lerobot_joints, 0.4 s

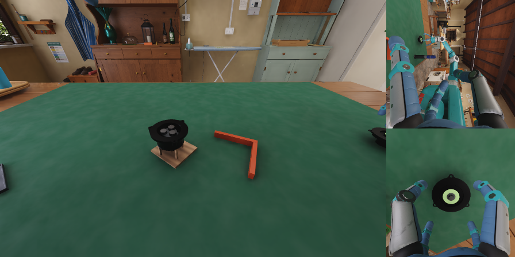R joints 81 78 -120 61 -53 56 -108, 449 -625 83, -1 0 -100, 5 -100 0, 110, tips 0 -62 123, 61 0 123, 0 61 123, -62 0 123. L joints 38 55 -18 111 -43 52 -9, 421 135 400, 0 -100 0, 71 0 71, 18, tips 0 16 124, 95 0 110, 0 -15 123, -96 0 109. Torso joints 439. Base. Head -3 35. Camera 165 -5 289, 82 -5 -58, -6 -100 0
{"right_j1.pos": 80.5, "right_j2.pos": 77.8, "right_j3.pos": -119.7, "right_j4.pos": 61.3, "right_j5.pos": -53.1, "right_j6.pos": 56.2, "right_j7.pos": -108.2, "right_grip.pos": 87, "right_thumb_x.pos": 0.0, "right_thumb_y.pos": -61.8, "right_thumb_z.pos": 123.2, "right_index_x.pos": 61.2, "right_index_y.pos": 0.0, "right_index_z.pos": 123.1, "right_middle_x.pos": 0.0, "right_middle_y.pos": 61.4, "right_middle_z.pos": 123.1, "right_ring_x.pos": -61.6, "right_ring_y.pos": 0.0, "right_ring_z.pos": 123.2, "left_j1.pos": 38.3, "left_j2.pos": 54.5, "left_j3.pos": -17.9, "left_j4.pos": 111.3, "left_j5.pos": -42.9, "left_j6.pos": 51.7, "left_j7.pos": -8.7, "left_grip.pos": 14, "left_thumb_x.pos": 0.0, "left_thumb_y.pos": 16.0, "left_thumb_z.pos": 123.7, "left_index_x.pos": 94.6, "left_index_y.pos": 0.0, "left_index_z.pos": 110.0, "left_middle_x.pos": 0.0, "left_middle_y.pos": -15.2, "left_middle_z.pos": 123.5, "left_ring_x.pos": -96.1, "left_ring_y.pos": 0.0, "left_ring_z.pos": 108.7, "t1.pos": 439.0, "forward.pos": 0.0, "left.pos": 0.0, "turn_left.pos": 0.0, "pan.pos": -3.3, "tilt.pos": 35.1}

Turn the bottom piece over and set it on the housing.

{"right_j1.pos": 73.4, "right_j2.pos": 73.3, "right_j3.pos": -117.3, "right_j4.pos": 55.9, "right_j5.pos": -50.6, "right_j6.pos": 52.8, "right_j7.pos": -110.7, "right_grip.pos": 87, "right_thumb_x.pos": 0.0, "right_thumb_y.pos": -61.2, "right_thumb_z.pos": 122.8, "right_index_x.pos": 61.5, "right_index_y.pos": 0.0, "right_index_z.pos": 123.1, "right_middle_x.pos": 0.0, "right_middle_y.pos": 61.9, "right_middle_z.pos": 122.9, "right_ring_x.pos": -61.4, "right_ring_y.pos": 0.0, "right_ring_z.pos": 123.1, "left_j1.pos": 38.3, "left_j2.pos": 54.5, "left_j3.pos": -17.9, "left_j4.pos": 111.4, "left_j5.pos": -42.9, "left_j6.pos": 51.7, "left_j7.pos": -8.7, "left_grip.pos": 14, "left_thumb_x.pos": 0.0, "left_thumb_y.pos": 16.1, "left_thumb_z.pos": 123.6, "left_index_x.pos": 96.7, "left_index_y.pos": 0.0, "left_index_z.pos": 107.9, "left_middle_x.pos": 0.0, "left_middle_y.pos": -15.7, "left_middle_z.pos": 123.5, "left_ring_x.pos": -95.3, "left_ring_y.pos": 0.0, "left_ring_z.pos": 109.4, "t1.pos": 439.0, "forward.pos": 0.0, "left.pos": 0.0, "turn_left.pos": 0.0, "pan.pos": -3.3, "tilt.pos": 35.1}
